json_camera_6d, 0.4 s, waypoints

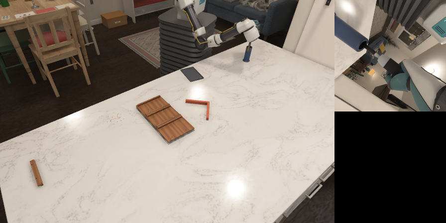R 607 -538 1504, 87 -26 41, -49 -52 70, 0, tips 35 65 102, 20 36 72, 6 36 71, -9 32 67, -24 37 52. Base. Camera 832, -1 -74 -67
{"arm": {"position": [0.607, -0.538, 1.504], "rotation": [-0.034, 0.815, 0.579, -0.487, -0.519, 0.702], "gripper": 0.000, "thumb": [0.035, 0.065, 0.102], "index": [0.020, 0.036, 0.072], "middle": [0.006, 0.036, 0.071], "ring": [-0.009, 0.032, 0.067], "little": [-0.024, 0.037, 0.052]}, "base": [0.000, 0.000, 0.000]}

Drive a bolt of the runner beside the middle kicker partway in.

{"arm": {"position": [0.591, -0.551, 1.455], "rotation": [-0.053, 0.797, 0.601, -0.397, -0.569, 0.720], "gripper": 0.000, "thumb": [0.032, 0.076, 0.094], "index": [0.020, 0.045, 0.052], "middle": [0.005, 0.045, 0.051], "ring": [-0.010, 0.041, 0.047], "little": [-0.013, 0.039, 0.058]}, "base": [0.000, 0.000, 0.000]}
